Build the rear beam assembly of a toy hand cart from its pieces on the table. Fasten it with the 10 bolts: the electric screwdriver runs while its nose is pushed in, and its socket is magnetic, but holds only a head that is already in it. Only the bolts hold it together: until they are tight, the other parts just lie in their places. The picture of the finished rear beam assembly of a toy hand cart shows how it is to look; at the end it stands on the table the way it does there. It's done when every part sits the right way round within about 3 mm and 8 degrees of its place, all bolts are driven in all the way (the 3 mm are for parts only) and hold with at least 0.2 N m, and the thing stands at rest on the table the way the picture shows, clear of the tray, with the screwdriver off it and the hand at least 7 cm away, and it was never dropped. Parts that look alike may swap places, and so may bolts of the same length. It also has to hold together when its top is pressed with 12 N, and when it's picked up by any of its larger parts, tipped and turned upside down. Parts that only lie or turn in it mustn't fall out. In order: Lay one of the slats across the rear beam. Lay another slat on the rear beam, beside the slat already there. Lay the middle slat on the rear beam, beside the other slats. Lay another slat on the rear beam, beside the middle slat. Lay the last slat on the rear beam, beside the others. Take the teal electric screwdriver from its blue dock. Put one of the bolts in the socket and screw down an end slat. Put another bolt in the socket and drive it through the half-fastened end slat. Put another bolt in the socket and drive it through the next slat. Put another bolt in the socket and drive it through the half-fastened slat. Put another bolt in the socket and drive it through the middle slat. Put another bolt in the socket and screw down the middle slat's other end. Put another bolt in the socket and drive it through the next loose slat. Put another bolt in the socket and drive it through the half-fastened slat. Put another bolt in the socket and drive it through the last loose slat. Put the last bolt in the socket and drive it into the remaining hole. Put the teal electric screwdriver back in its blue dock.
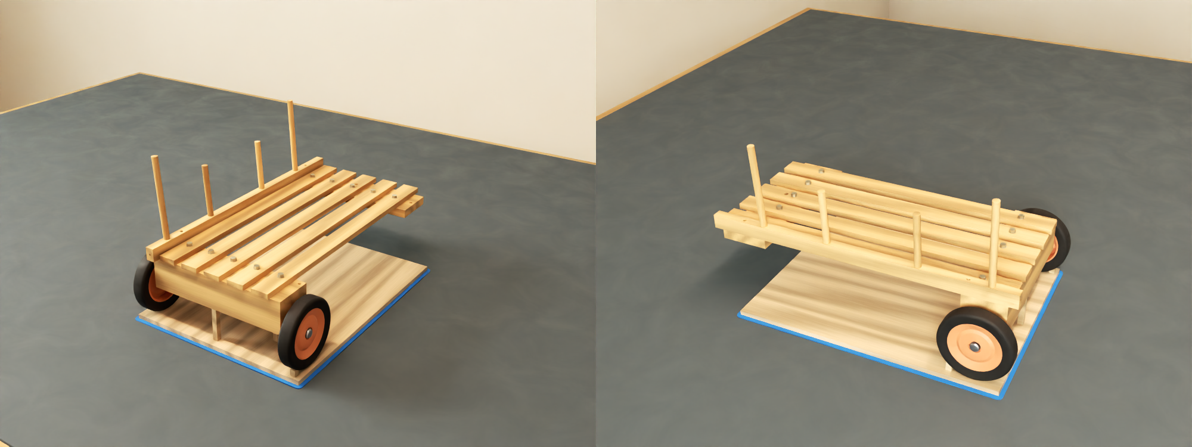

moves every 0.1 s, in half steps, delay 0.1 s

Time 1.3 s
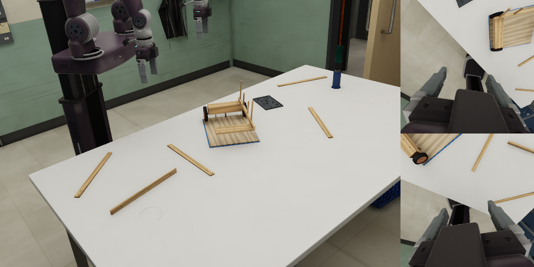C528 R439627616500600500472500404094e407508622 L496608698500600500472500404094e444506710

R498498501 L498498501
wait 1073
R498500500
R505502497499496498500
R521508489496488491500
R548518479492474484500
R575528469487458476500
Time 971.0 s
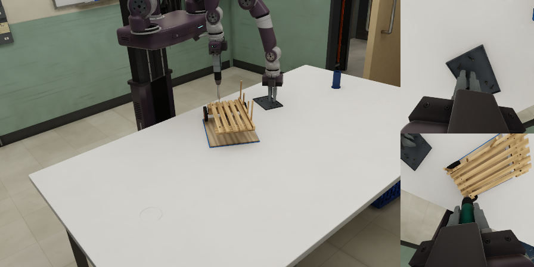C528 R509635650500600501478501402031e495509651 L576692685500600500406500533010e551571699

hold
hold
hold
hold
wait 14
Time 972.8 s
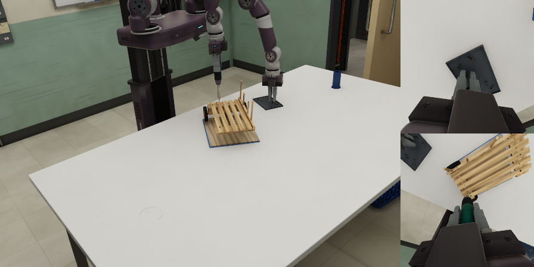C528 R509635650500600501478501402031e495509651 L576692685500600500406500533010e551571699

hold
hold
hold
hold
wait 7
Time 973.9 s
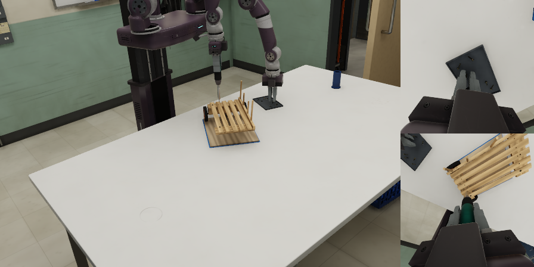C528 R509635650500600501478501402031e495509651 L576692685500600500406500533010e551571699

hold
hold
hold
hold
hold
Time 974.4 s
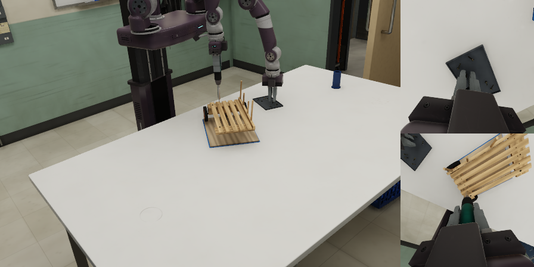C528 R509635650500600501478501402031e495509651 L576692685500600500406500533010e551571699

hold
hold
hold
hold
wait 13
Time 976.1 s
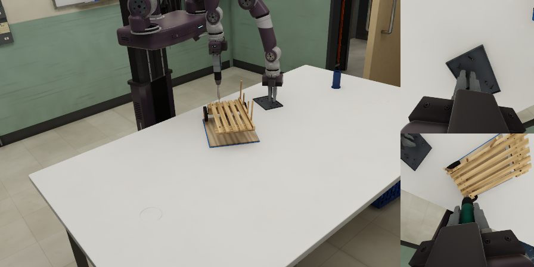C528 R509635650500600501478501402031e495509651 L576692685500600500406500533010e551571699

hold
hold
hold
hold
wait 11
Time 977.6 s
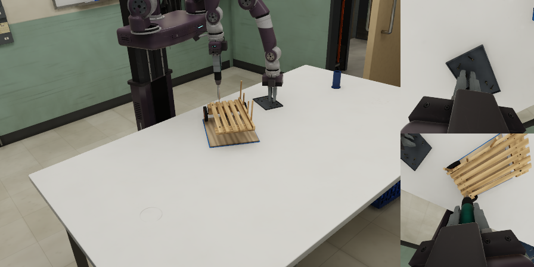C528 R509635650500600501478501402031e495509651 L576692685500600500406500533010e551571699

hold
hold
hold
hold
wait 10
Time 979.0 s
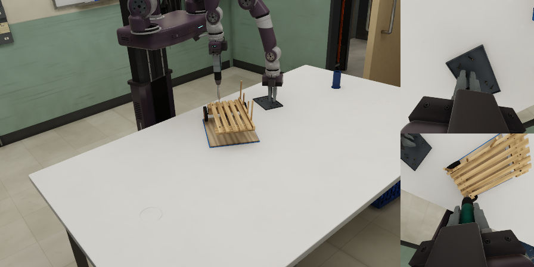C528 R509635650500600501478501402031e495509651 L576692685500600500406500533010e551571699

hold
hold
hold
hold
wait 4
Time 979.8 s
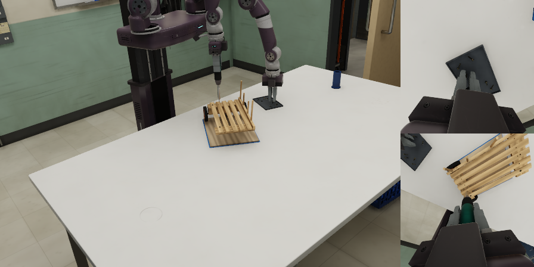C528 R509635650500600501478501402031e495509651 L576692685500600500406500533010e551571699

hold
L498500501
L498504501
L498506500
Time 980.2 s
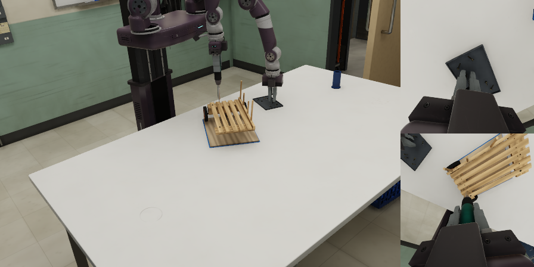C528 R509635650500600501478501402031e495509651 L576692685500600500406500533010e551571699

L498506500
L498506500
L498506500
L496506501
